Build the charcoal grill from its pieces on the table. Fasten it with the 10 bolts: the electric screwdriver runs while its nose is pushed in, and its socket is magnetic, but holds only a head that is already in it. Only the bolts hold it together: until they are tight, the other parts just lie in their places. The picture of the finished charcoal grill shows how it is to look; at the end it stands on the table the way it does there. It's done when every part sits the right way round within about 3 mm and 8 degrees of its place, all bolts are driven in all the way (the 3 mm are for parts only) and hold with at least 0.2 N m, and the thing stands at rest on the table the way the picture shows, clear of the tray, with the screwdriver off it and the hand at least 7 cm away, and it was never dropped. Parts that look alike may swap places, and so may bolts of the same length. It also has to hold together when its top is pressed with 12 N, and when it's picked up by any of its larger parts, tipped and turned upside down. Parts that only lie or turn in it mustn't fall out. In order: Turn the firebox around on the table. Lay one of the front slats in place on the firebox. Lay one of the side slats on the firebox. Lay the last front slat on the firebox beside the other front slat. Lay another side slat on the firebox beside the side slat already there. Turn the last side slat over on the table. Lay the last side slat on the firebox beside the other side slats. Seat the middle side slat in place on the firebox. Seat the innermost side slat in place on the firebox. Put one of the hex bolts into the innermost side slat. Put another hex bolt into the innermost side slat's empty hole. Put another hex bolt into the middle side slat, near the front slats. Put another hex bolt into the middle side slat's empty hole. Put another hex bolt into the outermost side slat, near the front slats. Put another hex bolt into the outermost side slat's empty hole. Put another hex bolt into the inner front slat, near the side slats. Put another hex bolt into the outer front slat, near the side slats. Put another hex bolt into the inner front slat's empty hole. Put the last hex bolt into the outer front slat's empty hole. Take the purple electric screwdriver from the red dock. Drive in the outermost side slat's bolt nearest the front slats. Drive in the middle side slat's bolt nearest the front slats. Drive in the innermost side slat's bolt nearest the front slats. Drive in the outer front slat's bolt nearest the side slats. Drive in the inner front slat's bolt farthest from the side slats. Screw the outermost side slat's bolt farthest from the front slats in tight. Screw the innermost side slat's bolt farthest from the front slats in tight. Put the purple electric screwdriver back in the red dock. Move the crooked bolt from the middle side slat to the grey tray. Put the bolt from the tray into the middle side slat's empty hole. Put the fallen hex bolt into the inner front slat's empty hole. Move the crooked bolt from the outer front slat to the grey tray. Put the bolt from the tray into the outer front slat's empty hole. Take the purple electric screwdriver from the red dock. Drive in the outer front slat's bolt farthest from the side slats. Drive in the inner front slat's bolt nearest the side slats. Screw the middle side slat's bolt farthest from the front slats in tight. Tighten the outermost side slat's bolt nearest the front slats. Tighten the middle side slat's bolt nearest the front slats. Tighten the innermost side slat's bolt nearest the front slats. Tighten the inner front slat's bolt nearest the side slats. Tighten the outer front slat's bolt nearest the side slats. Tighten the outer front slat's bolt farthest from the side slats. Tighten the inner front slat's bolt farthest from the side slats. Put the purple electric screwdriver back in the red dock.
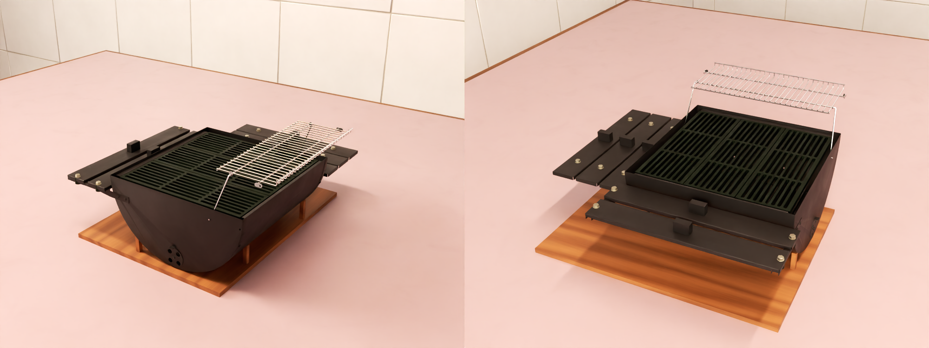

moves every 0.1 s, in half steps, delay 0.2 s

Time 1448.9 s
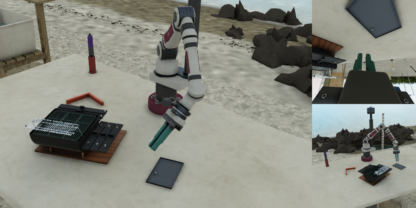C529 R500687499440572464549497413009

R508564491502486501500
R503550497
R499532502498500499500
R499514502
hold
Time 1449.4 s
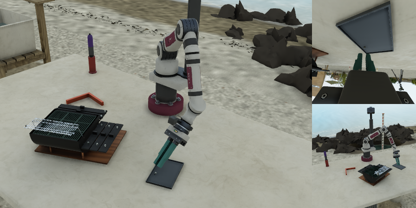C529 R504703496445571456564502423009

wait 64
R498500499
R494506495500498500500
R491512490
R491518490500498500500
R492522494500498500500
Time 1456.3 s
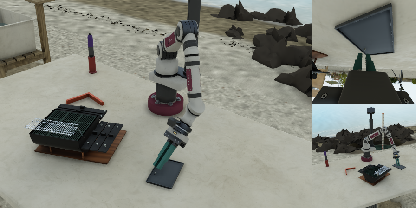C529 R503704496445571455564501423009

R495518496
R498510499
R501504498
hold
hold
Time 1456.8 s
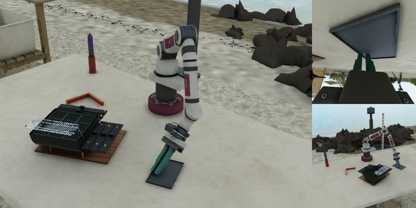C529 R502708494446571455565501424009

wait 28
R500502500
R500504500500500500497
hold
hold
hold
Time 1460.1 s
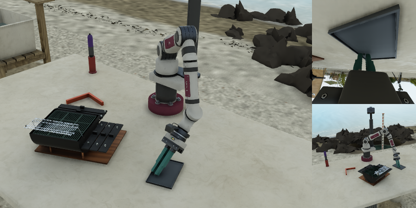C529 R502708494446571455565501424006

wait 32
R500496500
R502490501
R510490501
R519498503
R514504502
R506508499
